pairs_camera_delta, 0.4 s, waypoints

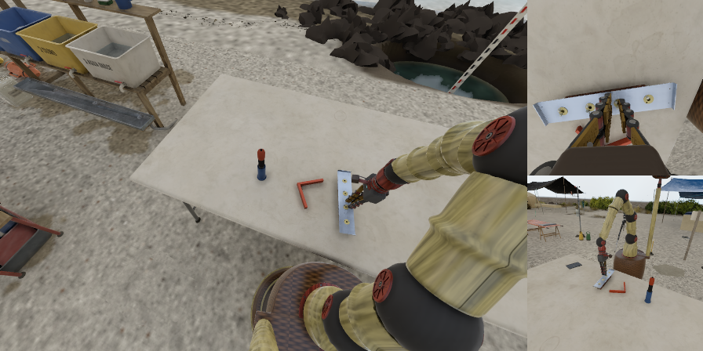R 376 118 844, -14 47 87, -29 82 -49, 14. Base. Camera 858, 0 -53 -85

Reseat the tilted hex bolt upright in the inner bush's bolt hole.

position x=-10 y=-41 z=+20 rotation rx=-1.3 ry=-1.1 rz=-12.4 grip=+1 | base forward=+0 left=-1 turn_left=+0.0
